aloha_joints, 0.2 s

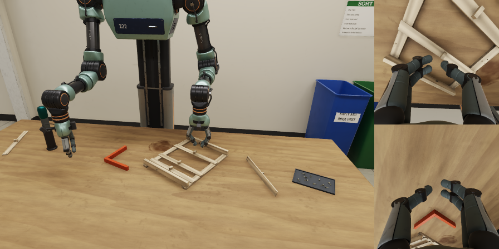R joints 9 -1 80 0 -90 155, 458 -228 69, -3 1 -100, -90 -43 2, 16, tips 0 -17 145, 12 16 147, -12 16 147. L joints -20 13 107 12 -88 94, 304 299 69, -1 1 -100, 0 -100 -1, 16, tips 0 17 146, 12 -16 146, -12 -16 146. Torso joints 864. Base. Camera 1240 361 605, -90 -11 -43, -13 99 1
[-0.347, 0.231, 1.873, 0.207, -1.533, 1.638, 0.13, 0.000, 0.017, 0.146, 0.012, -0.016, 0.146, -0.012, -0.016, 0.146, 0.155, -0.017, 1.393, 0.002, -1.578, 2.700, 0.13, 0.000, -0.017, 0.145, 0.012, 0.016, 0.147, -0.012, 0.016, 0.147, 0.864, 0.000, 0.000, 0.000]

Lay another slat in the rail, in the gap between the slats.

[-0.345, 0.244, 1.870, 0.219, -1.527, 1.615, 0.23, 0.000, 0.026, 0.146, 0.012, -0.025, 0.147, -0.012, -0.025, 0.147, 0.155, -0.017, 1.393, 0.002, -1.578, 2.699, 0.13, 0.000, -0.018, 0.145, 0.012, 0.016, 0.147, -0.012, 0.016, 0.147, 0.864, 0.000, 0.000, 0.000]
